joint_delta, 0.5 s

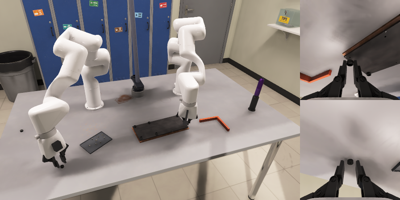R joints 11 31 -39 118 47 40 -96, 545 -537 41, 17 12 -98, -58 81 0, 28. L joints 45 19 -23 123 7 52 -17, 465 167 59, -18 12 -98, -57 -82 1, 16. Camera 1318 -363 816, -80 28 -54, 32 95 2

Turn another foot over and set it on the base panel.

R501498500503501498499500 L499510503503501487499494
